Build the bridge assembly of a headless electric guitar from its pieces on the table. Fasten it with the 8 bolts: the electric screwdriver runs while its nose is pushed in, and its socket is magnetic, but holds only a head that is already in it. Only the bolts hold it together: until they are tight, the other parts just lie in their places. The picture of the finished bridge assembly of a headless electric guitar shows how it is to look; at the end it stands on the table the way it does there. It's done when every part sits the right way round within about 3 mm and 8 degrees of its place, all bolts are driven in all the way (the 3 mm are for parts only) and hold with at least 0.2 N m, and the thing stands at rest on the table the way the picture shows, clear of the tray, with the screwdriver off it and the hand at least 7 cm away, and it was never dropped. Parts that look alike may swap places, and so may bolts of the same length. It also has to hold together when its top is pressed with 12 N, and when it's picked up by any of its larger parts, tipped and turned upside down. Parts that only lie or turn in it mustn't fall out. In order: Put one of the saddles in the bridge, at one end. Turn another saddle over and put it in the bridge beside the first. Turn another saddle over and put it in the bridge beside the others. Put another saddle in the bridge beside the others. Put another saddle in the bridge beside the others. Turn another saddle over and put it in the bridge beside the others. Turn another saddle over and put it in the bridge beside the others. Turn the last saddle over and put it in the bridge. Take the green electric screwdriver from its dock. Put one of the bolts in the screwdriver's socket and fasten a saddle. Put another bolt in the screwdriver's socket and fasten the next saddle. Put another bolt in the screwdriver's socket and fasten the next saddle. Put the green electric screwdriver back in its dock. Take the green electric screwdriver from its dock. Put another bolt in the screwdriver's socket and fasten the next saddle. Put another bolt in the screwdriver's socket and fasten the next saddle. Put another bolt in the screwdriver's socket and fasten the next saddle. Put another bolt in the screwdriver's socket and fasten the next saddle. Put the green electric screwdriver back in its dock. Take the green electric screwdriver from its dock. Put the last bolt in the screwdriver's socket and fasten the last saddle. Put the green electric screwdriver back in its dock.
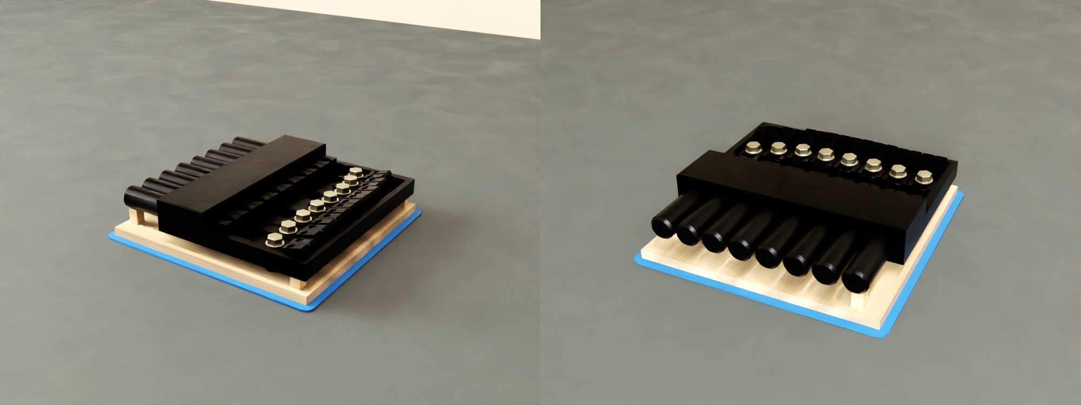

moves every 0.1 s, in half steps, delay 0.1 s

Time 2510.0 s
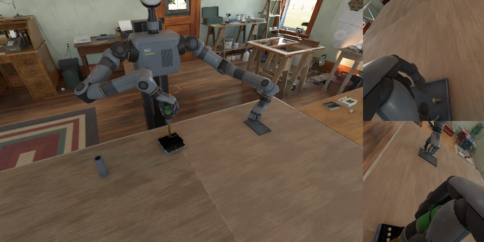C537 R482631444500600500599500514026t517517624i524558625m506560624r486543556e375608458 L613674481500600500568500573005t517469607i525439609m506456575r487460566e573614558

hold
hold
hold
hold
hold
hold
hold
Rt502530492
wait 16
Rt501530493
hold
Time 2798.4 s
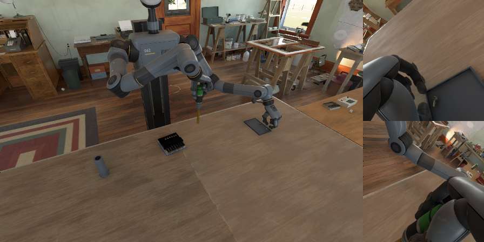C537 R520604443499600503572498570025t517517624i524558625m506561624r486543556e426591442 L631674465500600500451500587005t517469607i525438609m506456575r487459566e550633538

Ri500490496
Rm500482491
Ri500490496
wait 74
Rm500483491
hold
hold
hold
hold
hold
hold
hold
hold
hold
hold
hold
hold
hold
hold
hold
hold
hold
hold
hold
Rt503529492
hold
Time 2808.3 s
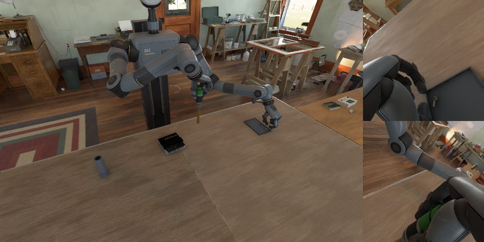C537 R520604443499600503572498570025t517517624i524557625m506561624r486543556e426591442 L631674465500600500451500587005t517469607i525438609m506456575r487459566e550633538

hold
hold
Rt501529492
hold
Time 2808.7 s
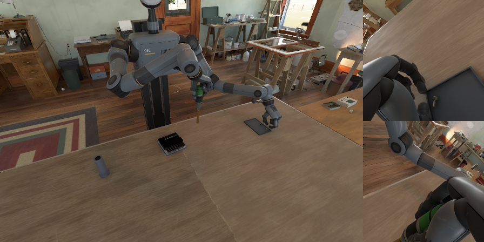C537 R520604443499600503572498570025t518518624i524558625m506561624r486543556e426591442 L631674465500600500451500587005t517469607i525438609m506456575r487459566e550633538

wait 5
Rt500529492
hold
hold
hold
hold
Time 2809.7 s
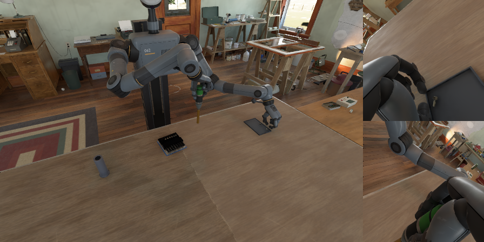C537 R520604443499600503572498570025t517518624i524558625m506561624r486543556e426591442 L631674465500600500451500587005t517469607i525438609m506456575r487459566e550633538

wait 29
Rt500529492
hold
hold
hold
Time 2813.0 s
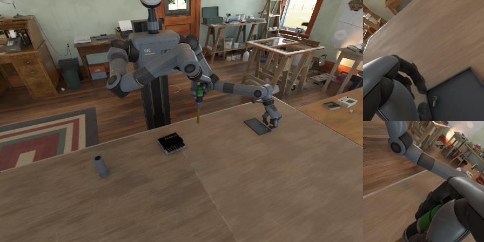C537 R520604443499600503572498570025t516518624i524558625m506561624r486543556e426591442 L631674465500600500451500587005t517469607i525438609m506456575r487459566e550633538

Rm500482491
hold
hold
Rt502529493
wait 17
Rt503529492
hold
hold
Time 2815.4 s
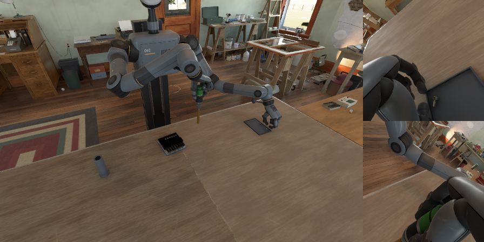C537 R520604443499600503572498570025t516517624i524558625m506561624r486543556e426591442 L631674465500600500451500587005t517469607i525438609m506456575r487459566e550633538

hold
hold
hold
hold
hold
Rt501529492
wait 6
Rt501529493
hold
hold
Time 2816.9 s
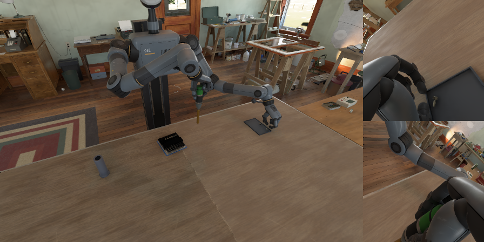C537 R520604443499600503572498570025t517518624i524558625m506561624r486543556e426591442 L631674465500600500451500587005t517469607i525438609m506456575r487459566e550633538

hold
hold
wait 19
L500500500500494500500t500494500i499505500
L498500499500484500500
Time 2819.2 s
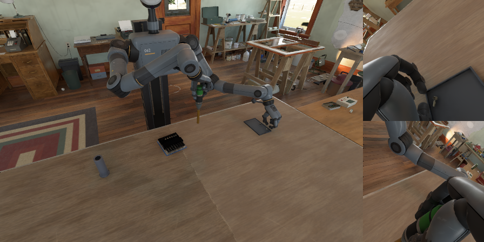C537 R520604443499600503572498570025t517517624i524558625m506561624r486543556e426591442 L631674465500600500451500587005t517469607i525438609m506456575r487459566e550633538

L497500497500478500500
L497500497500476500500t500497500i499505500
L497502497498478499500t500498500
L493508495498478499500t500497500i499505500
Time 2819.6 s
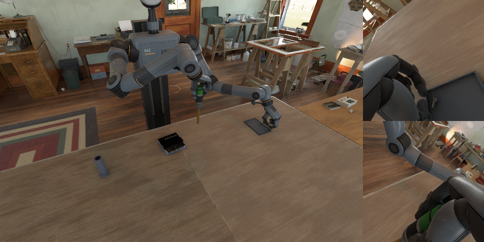C537 R520604443499600503572498570025t517517624i524558625m506561624r486543556e426591442 L630674464499600500439500579000t517463608i525444609m506456575r487459566e547634536

L495510496500484500500t500497500i500504500
L497506497500492500500t500496500
Lt500499499i500502499m500500499r500500499
Lt501498499i500502499m500500498r500500498
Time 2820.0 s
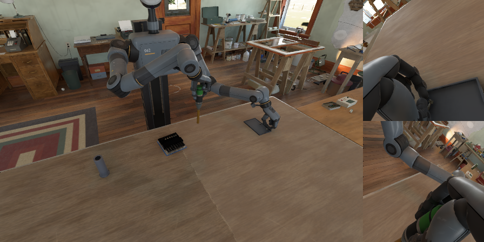C537 R520604443499600503572498570025t517517624i524558625m506561624r486543556e426591442 L630676463499600499430500571000t517460608i524448609m506456575r487459566e545635535

Lm500500497
Li500502499m500500497r500500498
hold
Lt500498499
Lr500500499
Li500502499
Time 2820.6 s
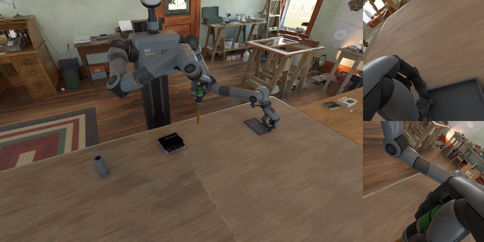C537 R520604443499600503572498570025t517517624i524558625m506561624r486543556e426591442 L630676463499600499430500571000t517460608i524449609m506456571r487459564e544636535

Rt501529492 L500502500
L500504500
L500506500
L499508502
L499508502
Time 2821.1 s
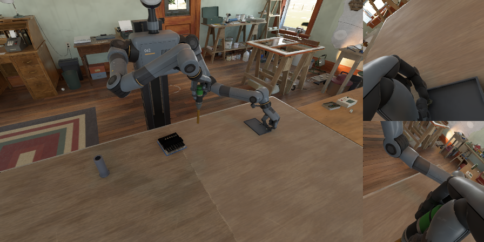C537 R520604443499600503572498570025t517517624i524558625m506561624r486543556e426591442 L630677463499600499430500571000t517460608i524449609m506456571r487459563e545636535

L500508500
L500506500
hold
hold
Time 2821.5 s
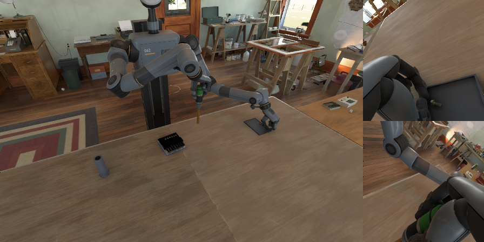C537 R520604443499600503572498570025t517518624i524558625m506561624r486543556e426591442 L630679463499600499430500571000t517460608i524449609m506456571r487459563e544636535

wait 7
L497498501
L494498499
L492500499
L493500497
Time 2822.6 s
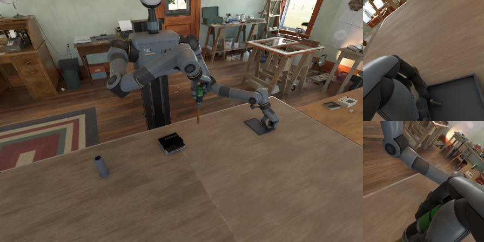C537 R520604443499600503572498570025t517518624i524558625m506561624r486543556e426591442 L629679463499600499430500571000t517460608i524449609m506456571r487459563e544636535

L493500497
L491500496
L494496499
L499488502
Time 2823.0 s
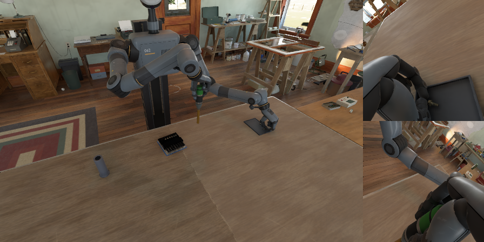C537 R520604443499600503572498570025t517518624i524558625m506561624r486543556e426591442 L628679462499600499430500571000t517460608i524449609m506456571r487459563e543636535

L506476507t501500499i500500499r500500501
L509468510t501504500i501495500m500500502r500500502
L507478510t500508501i501491500m500500503r500501503
L503490503t500508501i501491500m500500503
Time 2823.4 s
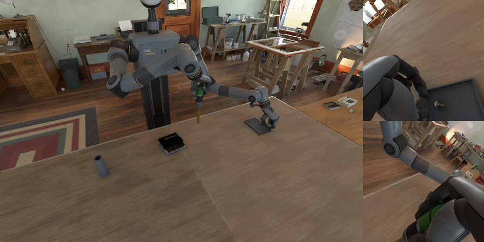C537 R520604443499600503572498570025t517518624i524558625m506561624r486543556e426591442 L628674463500600499430500571000t517461607i524448609m506456572r487459564e544636535

Lt500505500m500500502r500500502
hold
hold
hold
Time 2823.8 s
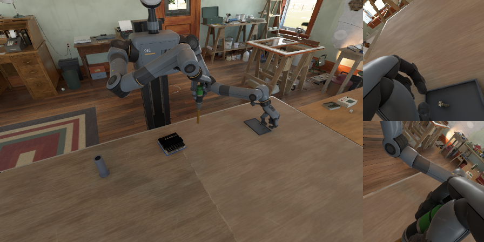C537 R520604443499600503572498570025t517518624i524558625m506561624r486543556e426591442 L629673463499600499430500571005t517469608i525439609m506456575r487460567e544636535

hold
hold
hold
hold
hold
L499500502
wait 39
L498498499500504500500
L496498500500510500500
L495500502500520500500
L493500501500526500500
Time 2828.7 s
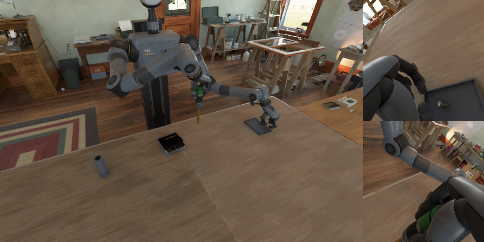C537 R520604443499600503572498570025t517518624i524558625m506561624r486543556e426591442 L628673463500600500432500574005t517469608i525439609m506456575r487460567e544636536

L491500500500530500500
L491500500500530500500
L493500501500526500500
L493500501500522500500
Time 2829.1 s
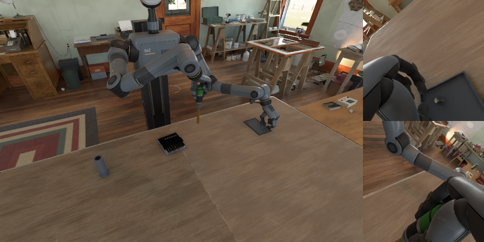C537 R520604443499600503572498570025t517518624i524558625m506561624r486543556e426591442 L627673464500600500449500586005t517469608i525439609m506456575r487460567e547635539

L496500500500514500500
hold
hold
Rt502529492
